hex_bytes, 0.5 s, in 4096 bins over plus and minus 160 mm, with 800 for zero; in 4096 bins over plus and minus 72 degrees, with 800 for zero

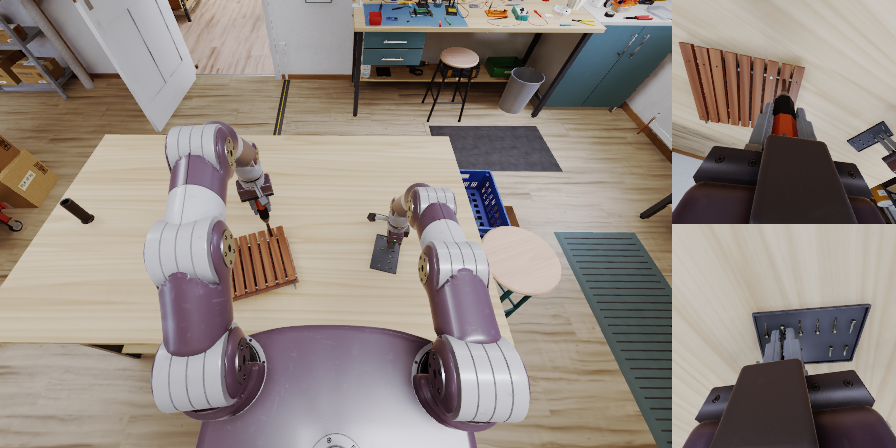R 205 924 523, 0 100 -1, -15 -1 -99, 8. L -235 727 542, -1 100 -1, 95 1 31, 31. Base. Camera 1703, 0 83 55, 100 0 0

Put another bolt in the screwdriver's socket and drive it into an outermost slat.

80A800837800800800E7D8227F97F8800800800FFF800800800
